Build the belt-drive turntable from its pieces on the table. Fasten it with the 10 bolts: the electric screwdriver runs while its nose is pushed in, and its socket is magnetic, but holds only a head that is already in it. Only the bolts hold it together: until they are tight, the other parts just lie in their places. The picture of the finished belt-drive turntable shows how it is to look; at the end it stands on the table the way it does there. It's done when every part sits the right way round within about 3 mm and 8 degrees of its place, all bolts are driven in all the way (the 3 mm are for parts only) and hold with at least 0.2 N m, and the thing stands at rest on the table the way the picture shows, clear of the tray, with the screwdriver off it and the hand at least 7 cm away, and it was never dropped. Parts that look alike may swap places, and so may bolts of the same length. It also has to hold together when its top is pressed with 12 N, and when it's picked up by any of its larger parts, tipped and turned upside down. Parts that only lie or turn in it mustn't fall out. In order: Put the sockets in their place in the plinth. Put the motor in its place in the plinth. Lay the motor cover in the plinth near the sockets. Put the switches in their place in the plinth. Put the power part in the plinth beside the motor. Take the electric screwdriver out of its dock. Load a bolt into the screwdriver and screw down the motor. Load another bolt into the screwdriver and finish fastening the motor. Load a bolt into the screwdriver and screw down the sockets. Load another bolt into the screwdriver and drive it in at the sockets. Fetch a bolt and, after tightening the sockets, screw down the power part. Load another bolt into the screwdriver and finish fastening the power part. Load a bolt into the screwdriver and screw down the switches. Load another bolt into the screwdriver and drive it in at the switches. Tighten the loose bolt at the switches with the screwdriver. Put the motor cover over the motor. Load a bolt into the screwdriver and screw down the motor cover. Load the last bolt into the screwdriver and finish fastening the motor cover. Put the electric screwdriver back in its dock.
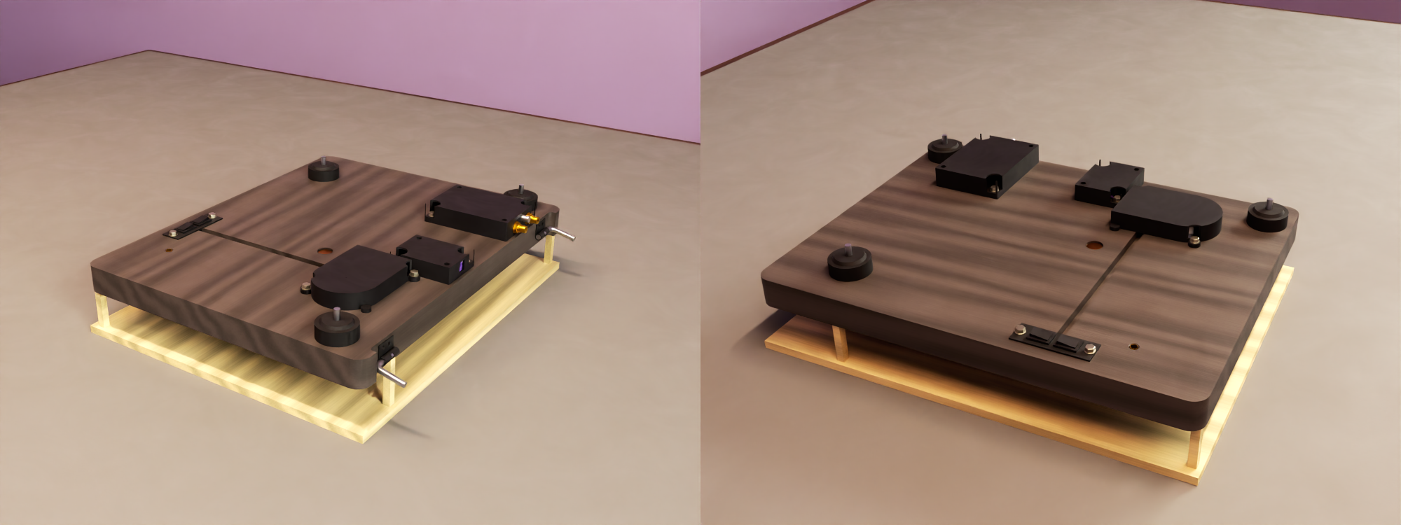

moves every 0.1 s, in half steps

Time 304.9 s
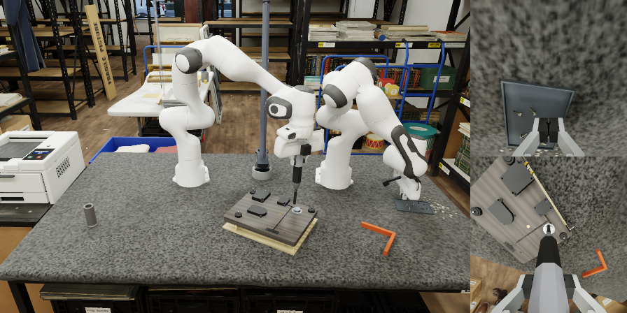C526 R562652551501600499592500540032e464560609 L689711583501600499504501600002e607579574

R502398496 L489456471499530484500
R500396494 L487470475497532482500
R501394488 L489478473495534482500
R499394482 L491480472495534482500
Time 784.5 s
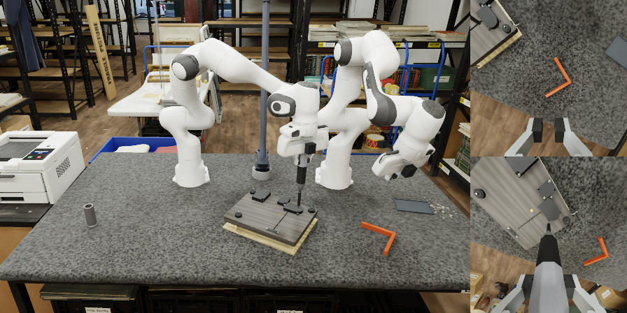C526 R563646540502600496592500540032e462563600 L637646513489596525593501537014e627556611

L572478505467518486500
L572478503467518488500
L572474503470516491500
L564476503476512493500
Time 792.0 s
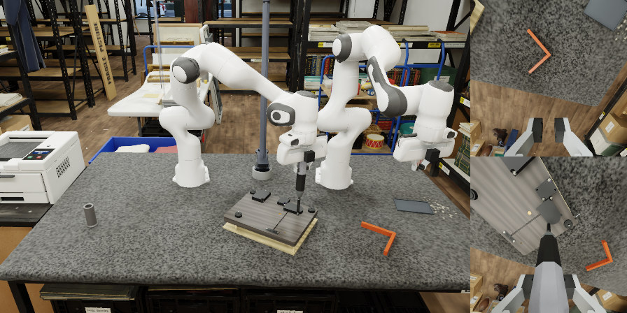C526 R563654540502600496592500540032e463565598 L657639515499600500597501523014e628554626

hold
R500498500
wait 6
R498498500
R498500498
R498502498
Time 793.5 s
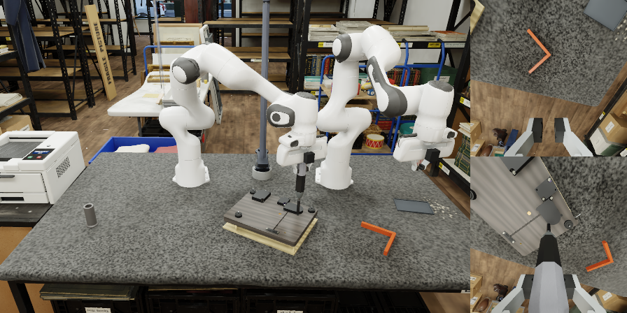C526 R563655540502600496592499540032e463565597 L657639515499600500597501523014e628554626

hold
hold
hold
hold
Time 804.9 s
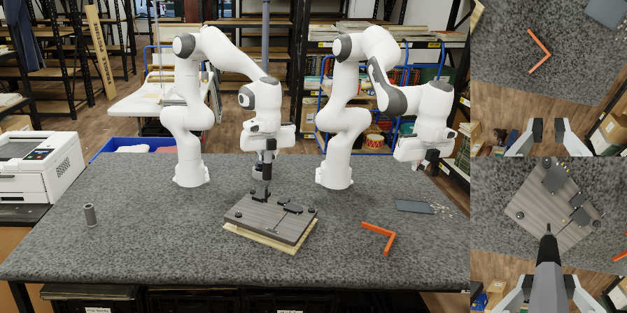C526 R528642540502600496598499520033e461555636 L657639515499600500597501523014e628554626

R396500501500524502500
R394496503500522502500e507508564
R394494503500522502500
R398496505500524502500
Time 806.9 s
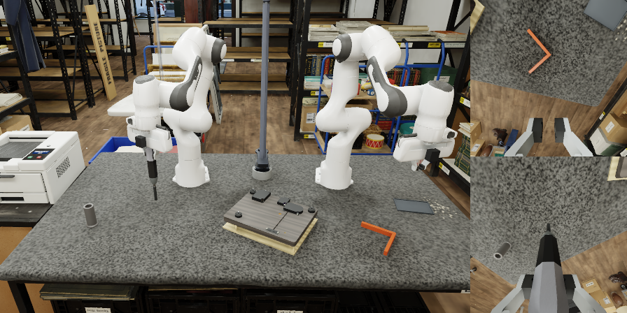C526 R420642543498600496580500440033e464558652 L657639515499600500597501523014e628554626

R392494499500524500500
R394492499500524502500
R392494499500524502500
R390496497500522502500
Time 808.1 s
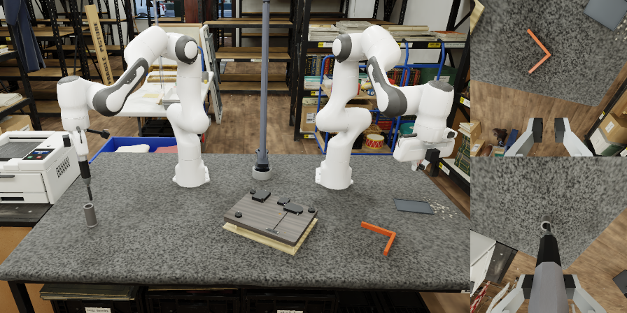C526 R356642543496600498548500412033e438555626 L657639515499600500597501523014e628554626

R472512501
R488506501500500500500
hold
hold
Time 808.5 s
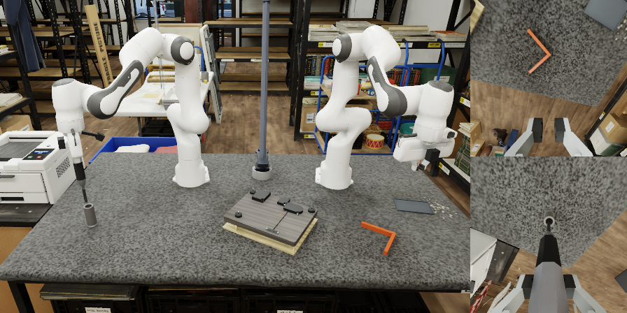C526 R352644543496600498548500412033e435555624 L657639514499600500597501523014e628554626

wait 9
R500498500
R502506500500502500500
R502516498
R502522498500502500500
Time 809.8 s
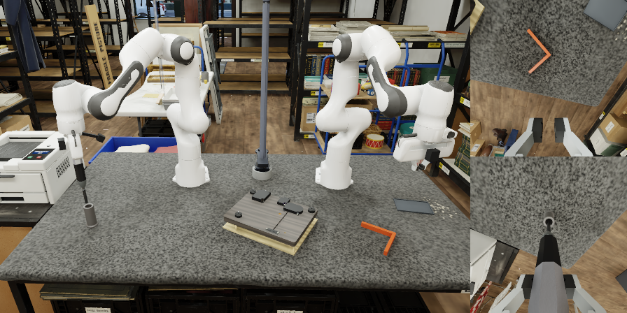C526 R353646543496600498547500412033e435555624 L657639515499600500597501523014e628554626

R502522500502502498500
R502534500
R502550500500500500500
R502556502
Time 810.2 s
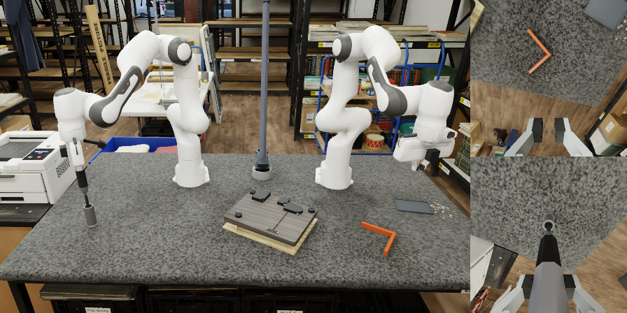C526 R353652543497600499546500411033e432556622 L657639515499600500597501523014e628554626

R500550504
R498542502
R500540502
R500530500
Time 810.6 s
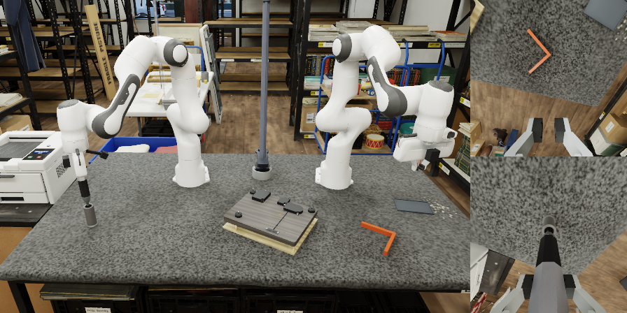C526 R353664543497600498546500411033e429557619 L657639515499600500597501523014e628554626

R500522500
R500516500
R500512500
R500510502
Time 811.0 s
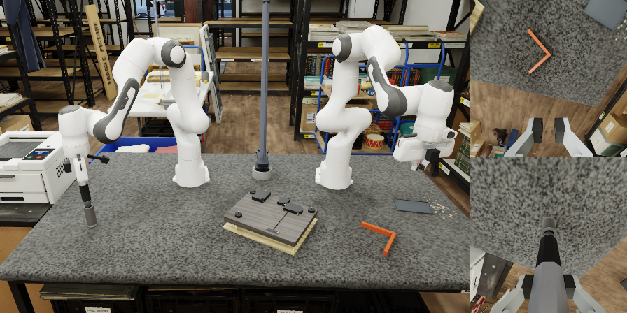C526 R353669543497600498546500411033e427558617 L657639515499600500597501523014e628554626

R500508502
R500506500
R500506498
hold
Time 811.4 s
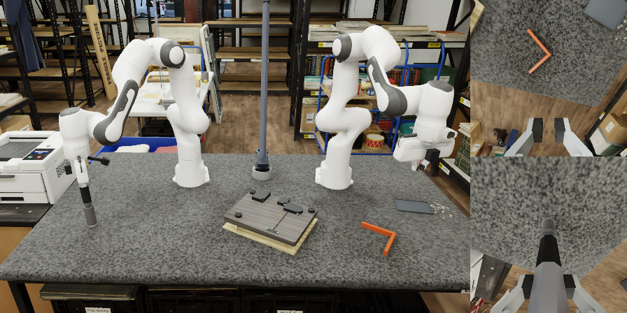C526 R353670543497600498546500411033e426558616 L657639515499600500597501523014e628554626

hold
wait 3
R498504500500500500527
hold
hold
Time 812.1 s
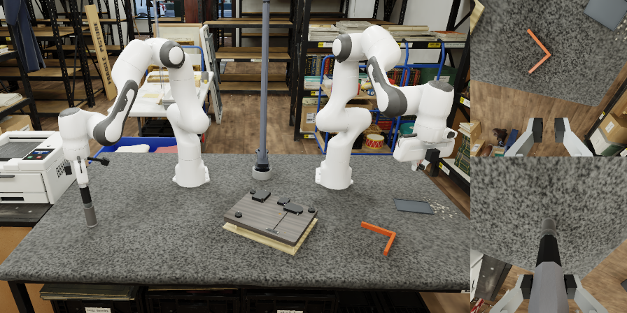C526 R353671543497600498546500411042e426558616 L657639515499600500597501523014e628554626

hold
R502500502
hold
R500498500
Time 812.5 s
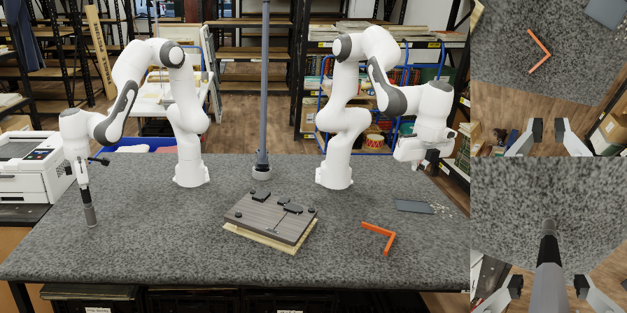C526 R353671543497600498546500411060e426558616 L657639515499600500597501523014e628554626

R500486498
R502470498
R502448500
R504432504
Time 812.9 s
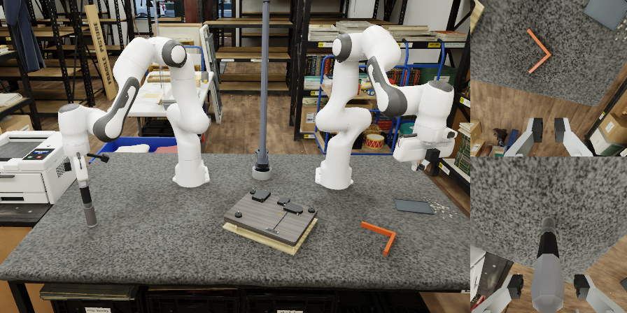C526 R353665543497600498546500411060e428557618 L657639515499600500597501523014e628554626

R504428504
R504434502
R502450500
R500466500
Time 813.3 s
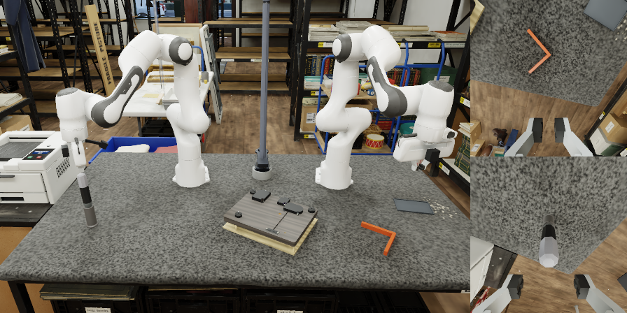C526 R354651544497600498546500411060e434555623 L657639515499600500597501523014e628554626

R500484500
hold
hold
hold
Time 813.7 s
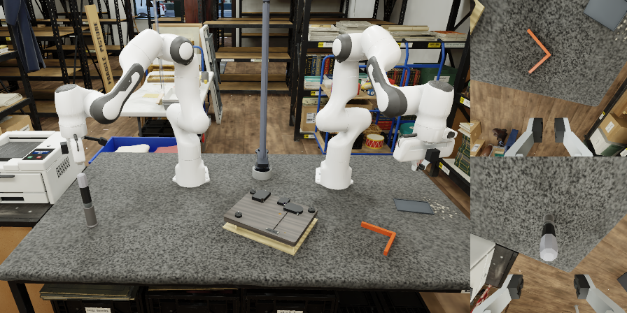C526 R354649544497600498546500411060e434555624 L657639515499600500597501523014e628554626

hold
hold
hold
hold
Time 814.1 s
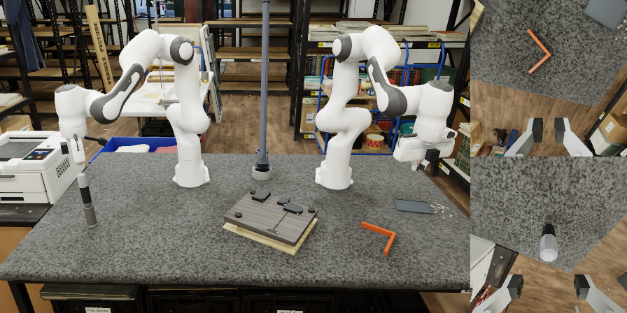C526 R354649544497600498546500411060e434555624 L657639515499600500597501523014e628554626

hold
hold
hold
hold
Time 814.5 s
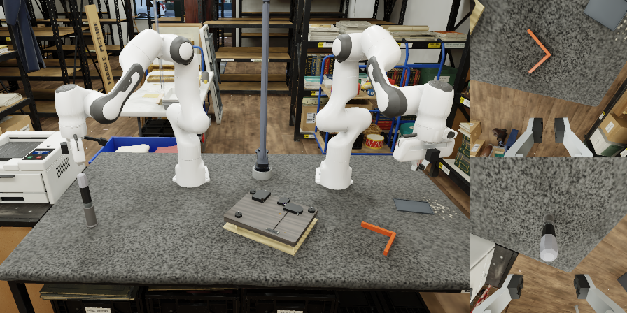C526 R354649544497600498546500411060e434555624 L657639515499600500597501523014e628554626

done
